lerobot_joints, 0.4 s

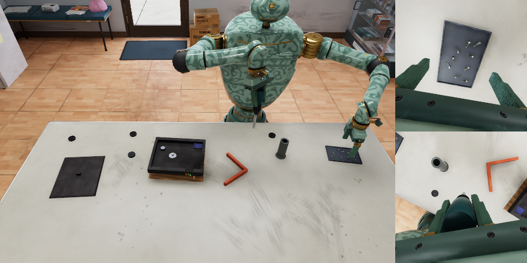R joints 114 30 -79 115 131 -109 82, 456 -59 284, 20 17 -97, 64 -77 0, 37. L joints 92 65 -93 100 -124 94 88, 499 377 67, 1 0 -100, 99 -15 1, 110. Torso joints 243. Base. Camera 1410 -312 991, -74 0 -68, 0 100 0
{"right_j1.pos": 113.9, "right_j2.pos": 30.4, "right_j3.pos": -79.4, "right_j4.pos": 115.0, "right_j5.pos": 130.7, "right_j6.pos": -109.3, "right_j7.pos": 81.6, "right_grip.pos": 34, "left_j1.pos": 92.4, "left_j2.pos": 65.5, "left_j3.pos": -93.0, "left_j4.pos": 99.6, "left_j5.pos": -124.4, "left_j6.pos": 94.2, "left_j7.pos": 87.7, "left_grip.pos": 100, "t1.pos": 243.4, "forward.pos": 0.0, "left.pos": 0.0, "turn_left.pos": 0.0}

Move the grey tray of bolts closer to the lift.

{"right_j1.pos": 113.8, "right_j2.pos": 46.3, "right_j3.pos": -77.5, "right_j4.pos": 125.9, "right_j5.pos": 135.2, "right_j6.pos": -110.7, "right_j7.pos": 77.6, "right_grip.pos": 0, "left_j1.pos": 92.2, "left_j2.pos": 65.4, "left_j3.pos": -93.1, "left_j4.pos": 99.6, "left_j5.pos": -124.5, "left_j6.pos": 94.0, "left_j7.pos": 87.9, "left_grip.pos": 100, "t1.pos": 244.6, "forward.pos": 0.0, "left.pos": 0.0, "turn_left.pos": 0.0}
